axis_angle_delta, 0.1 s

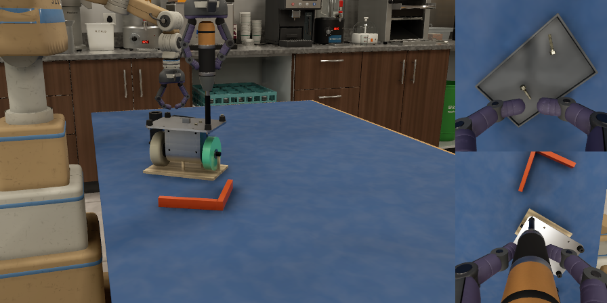R 421 -413 1030, 1 2 -100, -99 12 -1, 29, tips 0 -23 146, 0 23 146. L 458 252 802, 0 1 -100, -99 -11 0, 12, tips 0 14 130, 0 -14 131. Base. Camera 157 -1473 1139, 27 92 -27, 96 -28 0

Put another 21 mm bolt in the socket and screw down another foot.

right position: 0.0 0.0 0.4; rotation: -0.87 0.17 -0.46 0.1; gripper: 1.4; thumb: 0.0 2.4 -1.0; index: 0.0 -3.4 -1.7
left position: 0.4 0.2 -1.2; rotation: 0.01 0.01 1.00 6.3; gripper: 1.2; thumb: 0.0 0.0 0.1; index: 0.0 0.0 0.0
